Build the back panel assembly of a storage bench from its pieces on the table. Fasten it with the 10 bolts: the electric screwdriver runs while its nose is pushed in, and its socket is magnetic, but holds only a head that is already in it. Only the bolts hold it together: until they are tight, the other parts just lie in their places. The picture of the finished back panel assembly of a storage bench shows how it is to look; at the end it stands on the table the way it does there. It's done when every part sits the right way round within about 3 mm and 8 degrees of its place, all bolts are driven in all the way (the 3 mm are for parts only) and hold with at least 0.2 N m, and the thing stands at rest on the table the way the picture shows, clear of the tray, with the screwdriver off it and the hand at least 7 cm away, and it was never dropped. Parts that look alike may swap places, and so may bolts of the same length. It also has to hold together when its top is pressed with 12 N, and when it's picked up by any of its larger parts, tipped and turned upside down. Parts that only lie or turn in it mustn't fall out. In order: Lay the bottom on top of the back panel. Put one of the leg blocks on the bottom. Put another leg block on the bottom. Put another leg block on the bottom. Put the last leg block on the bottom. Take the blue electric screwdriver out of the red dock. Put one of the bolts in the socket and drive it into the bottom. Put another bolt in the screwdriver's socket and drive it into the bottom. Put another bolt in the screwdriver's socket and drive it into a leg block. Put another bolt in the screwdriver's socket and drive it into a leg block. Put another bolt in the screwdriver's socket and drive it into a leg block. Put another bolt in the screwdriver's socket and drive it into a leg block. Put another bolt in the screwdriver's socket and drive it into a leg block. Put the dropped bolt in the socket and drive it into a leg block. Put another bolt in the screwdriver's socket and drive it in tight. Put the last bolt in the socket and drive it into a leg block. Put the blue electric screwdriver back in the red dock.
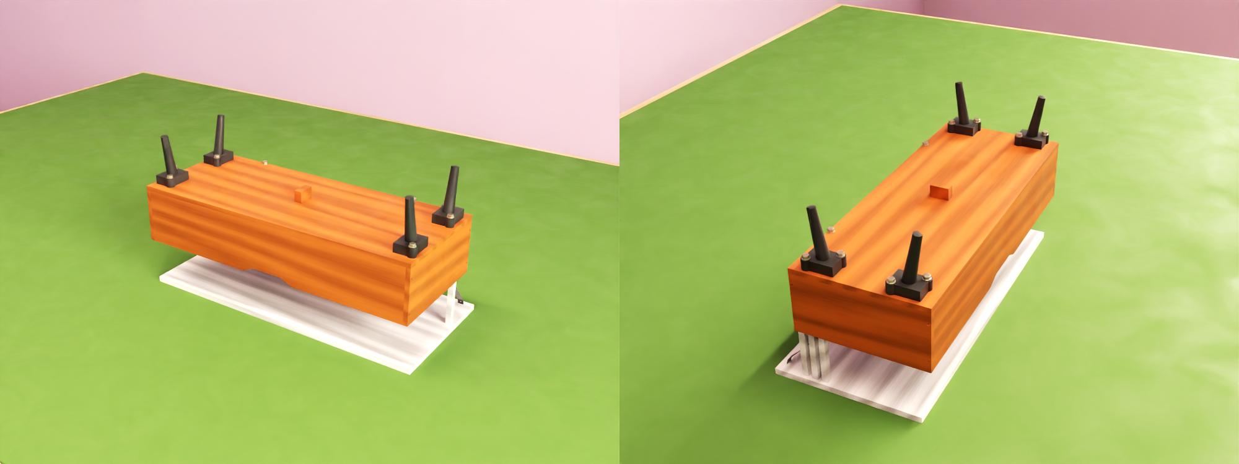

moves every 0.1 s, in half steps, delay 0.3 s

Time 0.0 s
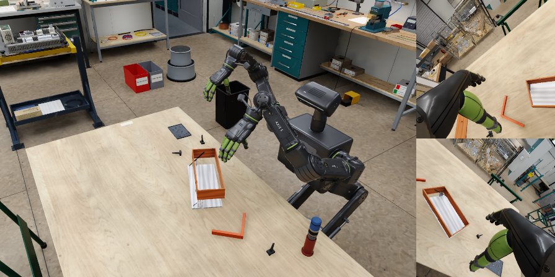C534 R513673607500600500416500446096t515488623i521606624m504606625r487607622l472604602e568669671 L525677499501600500584500554096t515512623i521394624m504394625r487393622l472396602e592678476

R501498498 L501498498
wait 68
R503496499 L503496499
R503486499 L503488499
R504472498e500476500 L503474499e500474500
R502460497e498460503 L503460499e499460497
R501450498e497450505 L502450497e498450496
R501444498e497444505 L502446497e498446496
R501438498e498438506 L501438498e498438496
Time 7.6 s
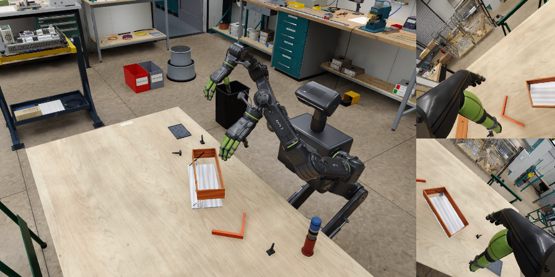C534 R513670607500600500416500446096t515488623i521606624m504606625r487607622l472604602e568666670 L525675500501600500584499554096t515512623i521394624m504394625r487393622l472396602e592675477

R503432499e497430508 L503432499e495432497
R503432499e495428511 L503434499e491432492
R503436499e494428517 L503436499e490434486
R503442499e491432521 L501442498e488438482
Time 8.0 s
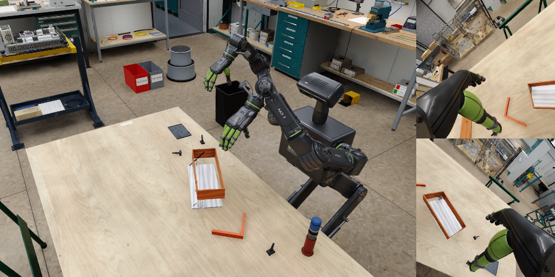C534 R513658607500600500416500446096t515488623i521606624m504606625r487607622l472604602e568655669 L525662499500600500584500554096t515512623i521394624m504394625r487393622l472396602e593663477

R501452498e491438525 L501450498e484446480
R501462498e491446525 L502460501e484456477
R503474499e491458525 L502474501e484470477
Re492474523 L501488498e485484479
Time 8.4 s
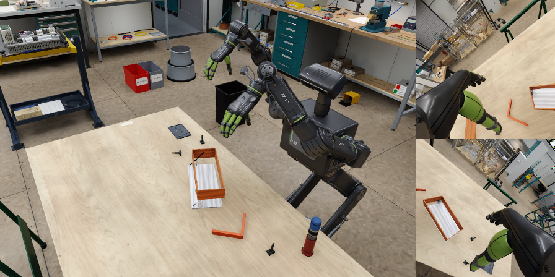C534 R513644607500600500416500446096t515488623i521606624m504606625r487607622l472604602e569642668 L525649499500600500584500554096t515512623i521394624m504394625r487393622l472396602e594650479

Re492488519 Le488494485
R502498497
hold
hold
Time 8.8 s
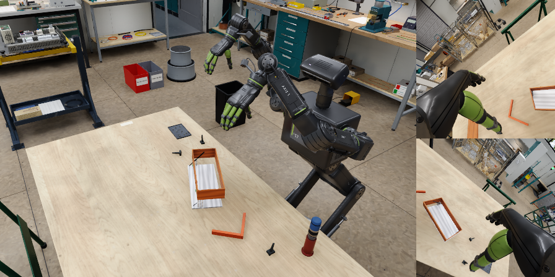C534 R513639607500600500416500446096t515488623i521606624m504606625r487607622l472604602e568635670 L525643499500600500584500554096t515512623i521394624m504394625r487393622l472396602e592644477

hold
hold
hold
hold
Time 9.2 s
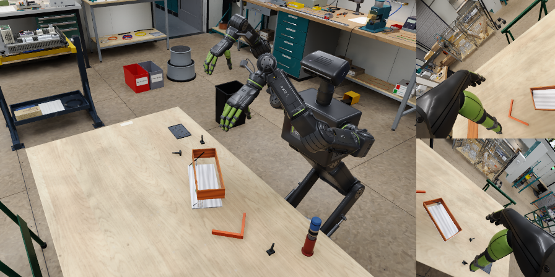C534 R513639607500600500416500446096t515488623i521606624m504606625r487607622l472604602e568634671 L524643499501600500584499554096t515512623i521394624m504394625r487393622l472396602e592644476

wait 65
Lm500502500
Li498500500m500519499r500511501l500502501
Li496500500m500544485r500542494l502524507
Li495500500m502556462r502564467l506554496
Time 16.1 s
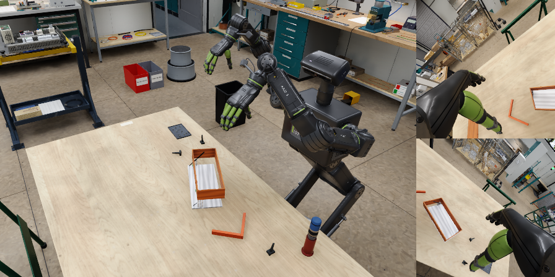C534 R513639607500600500416500446096t515488623i521606624m504606625r487607622l472604602e568634671 L525643499501600500584499554096t515512623i521394624m504394625r487393622l472396602e592644476

Lm502542456r503552448l507562468
Li498500500m502519468r502525456l504539454
Ll502512462
Lm500501494r500500495l500500484
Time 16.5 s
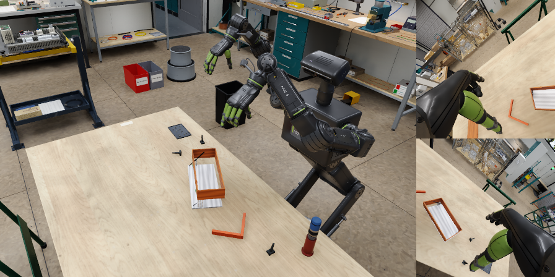C534 R513639607500600500416500446096t515488623i521606624m504606625r487607622l472604602e568634671 L525643499501600500584499554076t515512623i517395624m505447600r488449604l476436606e592644476

Lm500500495r500499495l501500495
hold
hold
Ll500499499
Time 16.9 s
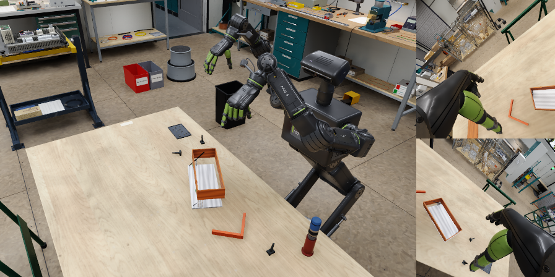C534 R513639607500600500416500446096t515488623i521606624m504606625r487607622l472604602e568634671 L525643499501600500584499554071t515512623i516395624m506457577r490461570l478462561e592643476

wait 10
L504502493
L511514479500502500500e514506475
L516528460500504500500t500491501i500509501e530508453
L521542442502504501500t500488501i500511501e547510438
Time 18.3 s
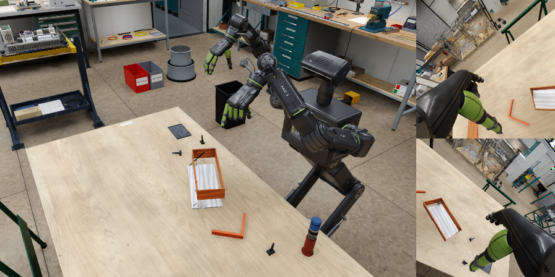C534 R513639607500600500416500446096t515488623i521606624m504606625r487607622l472604602e568634671 L525643499501600500584499554071t515512623i516395624m506457574r490460566l479461560e592644476

L526554431502506501500t500487501i500513501e561514428
L530562424500506500500t500490497i499513491e566520428
L531564422500506500500t500489491i500514486
L530564424500508500500t501487483i501512483
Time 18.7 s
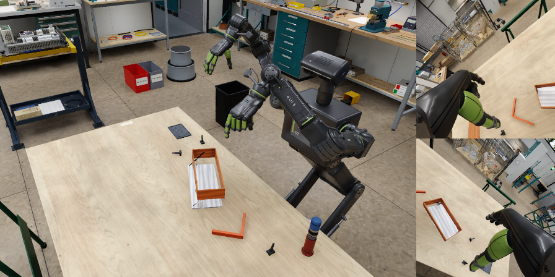C534 R513639607500600500416500446096t515488623i521606624m504606625r487607622l472604602e568634671 L528651489500600500585500552057t515503624i516404625m506457574r490460566l479461560e598646467

L529560426500508500500t500490485i501510490
L528560428500506500500t500489490i501510496
L529562426500506500500t500489496i501511499e558544461
L529560426500506500500t502489499i501505500
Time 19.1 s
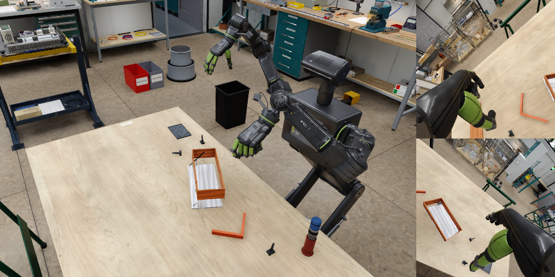C534 R513639607500600500416500446096t515488623i521606624m504606625r487607622l472604602e568634671 L534666473500600500588500547032t516487613i516422610m506457574r490460566l479461560e612654452

L530560424502506501500t501493500i500502500
L529562421502506501500t500500499i501504498m500500499r500500499l500500499
L529566421500508500500t500493497i502512495m500500497r500500497l500500498
L527566425500508500500t502483492i504521489l501500497
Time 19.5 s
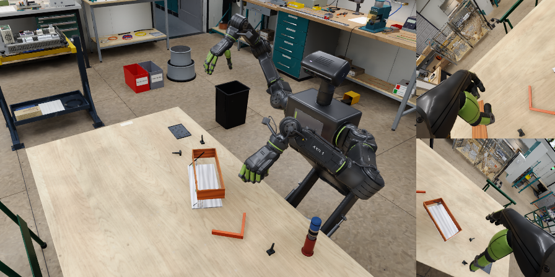C534 R513639607500600500416500446096t515488623i521606624m504606625r487607622l472604602e568634671 L540680456501600500590499543015t517475606i517432608m506457574r490460566l479461560e624664443

L527566425500506500500t503479491i504520489m500500497r500500497
L526564426500506500500t500505503i498491505m500500502r500500502l500500502
L526562426500506500500t499510504m500500503r500500502l500500502
L526564424500506500500t499510504m500500502
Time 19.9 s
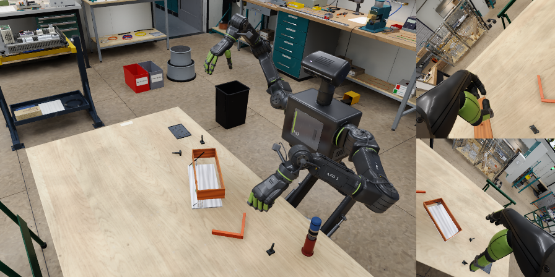C534 R513639606500600500416500446096t515488623i521606624m504606625r487607622l472604602e568634671 L546695439501600501593499538000t518463602i521448600m506457571r490460564l479461557e637674438

L526564424499506502500t500505502m500500502r500500501l500500501
L526566426499506502500
L528566430500506500500
L527568429500506500500
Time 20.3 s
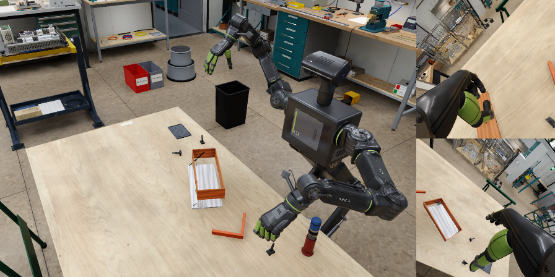C534 R513639606500600500416500446096t515488623i521606624m504606625r487607622l472604602e568634671 L551709422501600501594499533009t517471605i518435608m506457573r490460565l479461559e645681437

L525566428499506502500
L524568430499506502500
L523572431500506500500
L521572430498506499500
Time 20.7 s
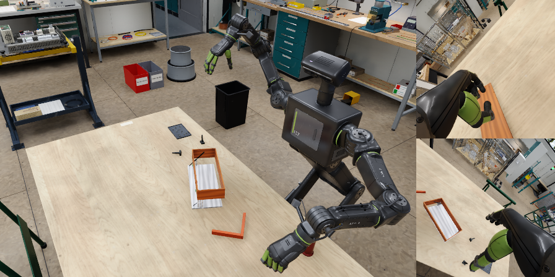C534 R513639606500600500416500446096t515488623i521606624m504606625r487607622l472604602e568634671 L557725406501600501596499528011t518472606i518434608m506457574r490460566l478461559e649687437

L520568436497506501500
L518562450
L516552465500502500500
L509538482
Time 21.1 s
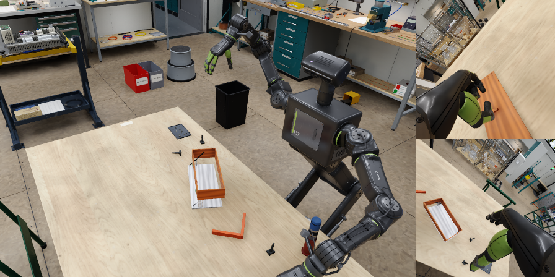C534 R513639606500600500416500446096t515488623i521606624m504606625r487607622l472604602e568634671 L562741391501600501597499524011t518472606i518434608m506457574r490460566l478461559e646692438

L504526493497502501500
hold
hold
hold
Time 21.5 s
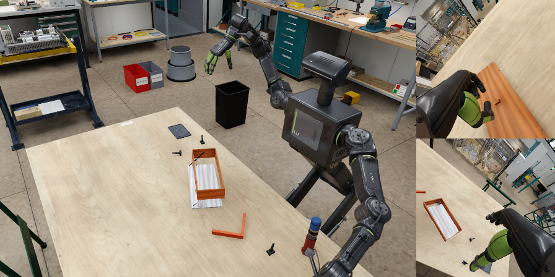C534 R513639606500600500416500446096t515488623i521606624m504606625r487607622l472604602e568634671 L564752384500600501598499522011t518472606i518434608m506457574r490460566l478461559e639697440

hold
hold
hold
hold
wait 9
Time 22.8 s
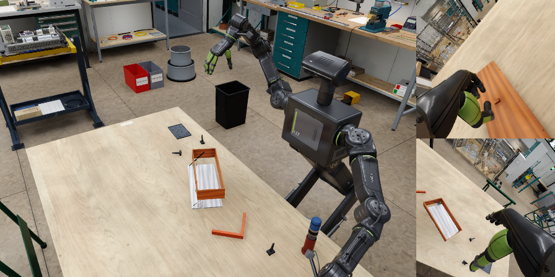C534 R513639606500600500416500446096t515488623i521606624m504606625r487607622l472604602e568634671 L564752384500600500598500521011t518472606i518434608m506457574r490460566l478461559e639697440

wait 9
L502500501
L502510501500498500500
L502524501500496500500
L501538498500494500500
L502546497500494500500
L502542497500496500500
L500536500
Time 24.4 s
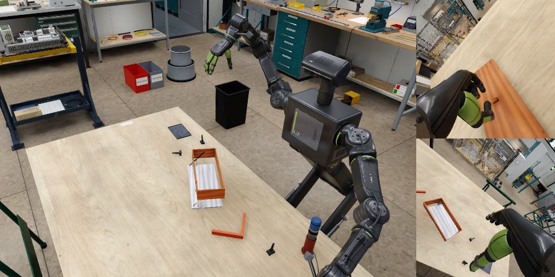C534 R513639606500600500416500446096t515488623i521606624m504606625r487607622l472604602e568634671 L564756384500600500597500523011t518472606i518434608m506457574r490460566l478461559e638699441

L500526500
L500520500
L501512498498498499500
hold
